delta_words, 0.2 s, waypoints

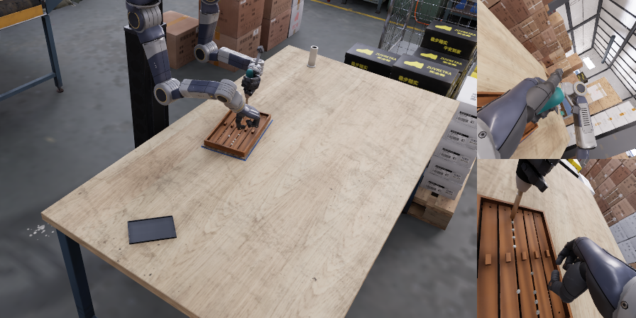R 106 1051 1518, 0 100 0, 88 0 47, 4, tips 18 33 106, 18 61 108, 6 44 75, -10 40 66, -21 39 60. L 68 905 1658, -75 -20 -63, -64 -4 77, 0, tips 65 -96 78, 21 -45 88, 5 -38 81, -11 -36 76, -30 -55 79. Base. Camera 1115, 4 62 78, 100 -7 0

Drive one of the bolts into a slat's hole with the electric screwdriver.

R right 0 tipaway 0 open 1t500500500i500499500m500500500r500500500l500500501 L right 0 tipaway 0t499501501i500501494m500498495r500500497l500500500 B500500500
